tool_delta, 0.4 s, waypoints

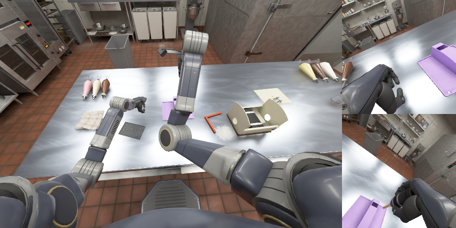R 55 344 514, 0 99 13, -1 -13 99, 27, tips 15 28 123, 24 69 125, 6 71 125, -10 43 56, -21 42 51. L -176 595 479, 29 96 5, 9 2 -100, 3, tips 18 -34 106, 18 -60 107, 6 -44 74, -10 -40 66, -21 -39 60. Base. Camera 673, 0 80 59, 100 0 0

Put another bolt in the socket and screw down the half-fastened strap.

R494502498498501492485t503530488i497486496m499484494r500499501l501499500 L491499502500489501501t500500500i500500500m499501501r500500500l500500500 B500500500
